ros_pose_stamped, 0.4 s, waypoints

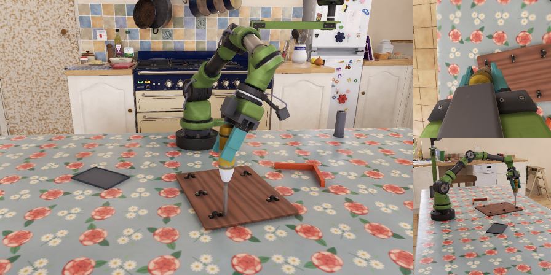R 561 22 173, 14 -43 -89, -98 -22 -4, 41. Camera 1259 -83 433, -95 9 -31, 9 100 1
pose: {position: {x: 0.5614, y: 0.0218, z: 0.1735}, orientation: {x: 0.755, y: -0.612, z: 0.194, w: 0.129}}
gripper: {position: 0.0409}

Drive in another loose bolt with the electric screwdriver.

pose: {position: {x: 0.5618, y: 0.0188, z: 0.1745}, orientation: {x: 0.756, y: -0.612, z: 0.194, w: 0.129}}
gripper: {position: 0.0014}
